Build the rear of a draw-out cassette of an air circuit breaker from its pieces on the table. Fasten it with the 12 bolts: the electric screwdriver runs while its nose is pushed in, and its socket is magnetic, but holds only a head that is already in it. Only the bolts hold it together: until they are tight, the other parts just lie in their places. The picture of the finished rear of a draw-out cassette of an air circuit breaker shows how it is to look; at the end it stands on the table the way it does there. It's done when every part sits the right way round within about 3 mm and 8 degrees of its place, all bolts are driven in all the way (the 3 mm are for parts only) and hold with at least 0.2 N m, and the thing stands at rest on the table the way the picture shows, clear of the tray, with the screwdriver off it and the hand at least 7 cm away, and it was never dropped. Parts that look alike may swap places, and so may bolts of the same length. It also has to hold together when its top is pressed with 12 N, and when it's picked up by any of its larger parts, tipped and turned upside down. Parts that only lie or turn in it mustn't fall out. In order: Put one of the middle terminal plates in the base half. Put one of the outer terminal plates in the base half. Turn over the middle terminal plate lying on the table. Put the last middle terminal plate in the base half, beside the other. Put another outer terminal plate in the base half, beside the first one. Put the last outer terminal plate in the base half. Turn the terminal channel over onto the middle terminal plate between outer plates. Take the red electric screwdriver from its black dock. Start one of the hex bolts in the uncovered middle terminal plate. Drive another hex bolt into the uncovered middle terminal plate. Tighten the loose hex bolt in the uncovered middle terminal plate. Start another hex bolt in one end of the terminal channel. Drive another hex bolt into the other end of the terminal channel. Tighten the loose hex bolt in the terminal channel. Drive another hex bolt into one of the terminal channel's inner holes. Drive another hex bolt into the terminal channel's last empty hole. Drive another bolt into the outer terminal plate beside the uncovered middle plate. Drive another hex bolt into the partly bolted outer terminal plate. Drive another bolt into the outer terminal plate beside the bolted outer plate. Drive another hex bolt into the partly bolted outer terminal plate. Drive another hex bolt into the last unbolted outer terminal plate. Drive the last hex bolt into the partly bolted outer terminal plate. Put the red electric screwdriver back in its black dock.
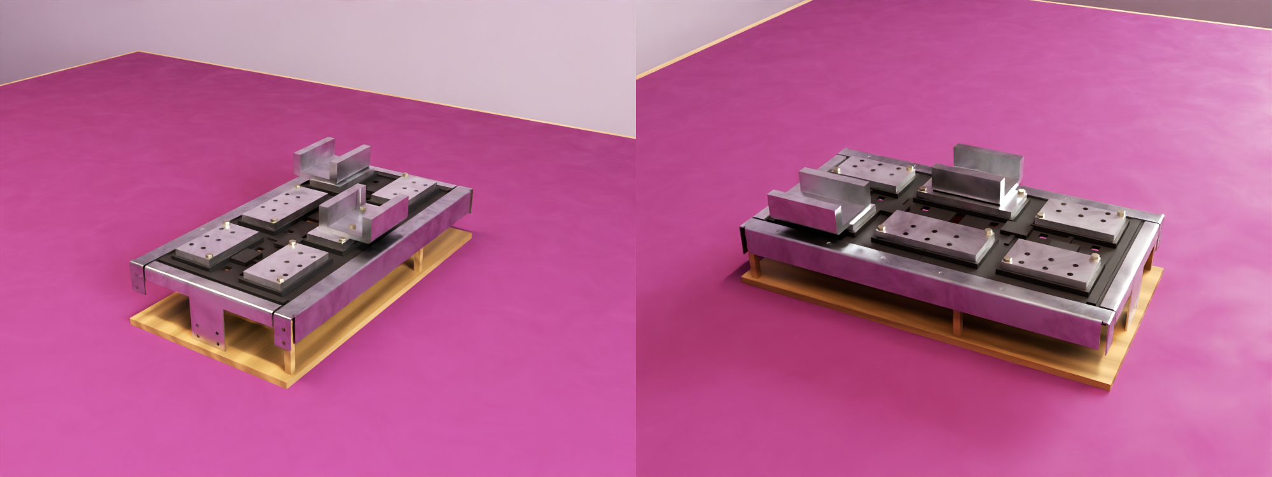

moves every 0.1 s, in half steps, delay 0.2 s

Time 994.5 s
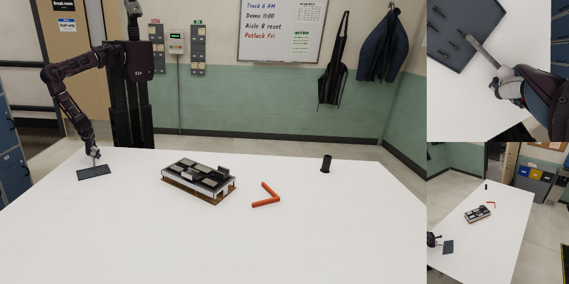C524 R351667559557568546432571481000t530554586i516529560m504528561r493524557l482523556e314559554

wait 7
Ri502510487
hold
hold
hold
Rl498511480
hold
Rm501509485
hold
hold
Rr499513490l499511480
hold
Rm500509485
hold
hold
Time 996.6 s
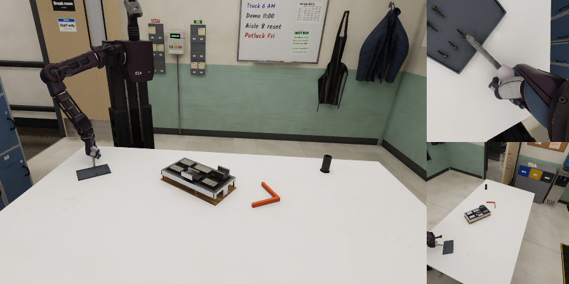C524 R351667559557568546431570482000t530554586i516529560m505528561r493524558l482523556e315559554

Ri501510487m499509485
Rr498512489
hold
R504506499
R506514499l500511480
R506514501
R504508499
R504504499
